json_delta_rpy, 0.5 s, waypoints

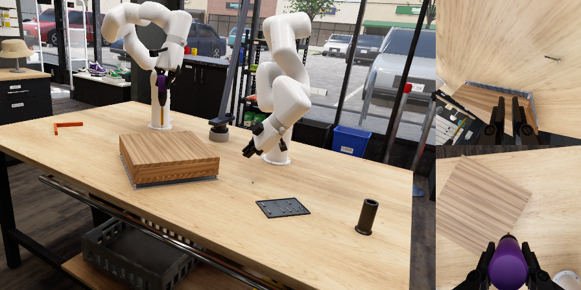R 331 -88 305, 37 -3 -93, -9 -100 -1, 36. L 310 306 113, -1 -59 -81, 74 54 -40, 10. Camera 1324 738 522, -82 -46 -34, -51 85 9

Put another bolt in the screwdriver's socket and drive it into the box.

{"right": {"position": {"x": 0.0, "y": 0.3, "z": 1.6}, "rotation": {"roll": 0.1, "pitch": -0.1, "yaw": 0.0}, "grip": 0.01}, "left": {"position": {"x": 2.8, "y": 10.1, "z": -11.2}, "rotation": {"roll": 15.3, "pitch": -12.0, "yaw": -32.8}}}
